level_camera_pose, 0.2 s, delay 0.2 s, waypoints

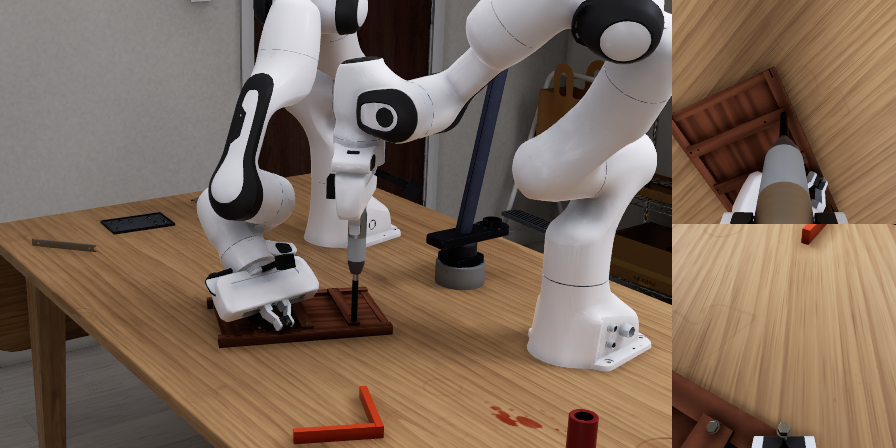R -81 738 1726, 49 63 -60, -77 0 -63, 2. L 46 564 1755, 0 100 0, -19 0 -98, 32. Camera 774, 0 31 95, 100 -2 0
R480684682549563440423500437002 L512641689500600500481500402032

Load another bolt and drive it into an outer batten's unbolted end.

R480684682550562439423500437000 L512641689500600500481500402000
